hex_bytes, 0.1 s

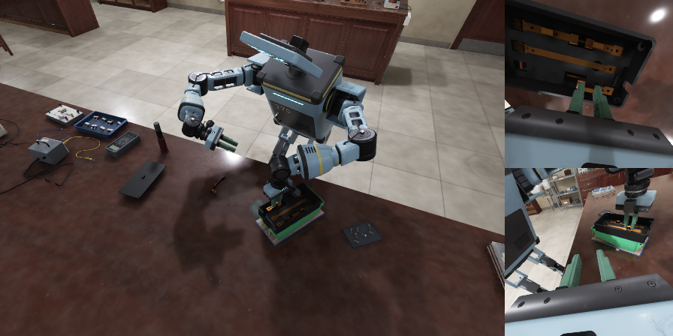R -72 765 874, 90 38 -20, -21 0 -98, 30. L 113 881 654, 1 100 -1, -82 1 -57, 17. Base. Camera 1009, 1 72 70, 100 -1 0

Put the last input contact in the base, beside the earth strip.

800800800800800800BA77F97F581B800800800FF8800800800
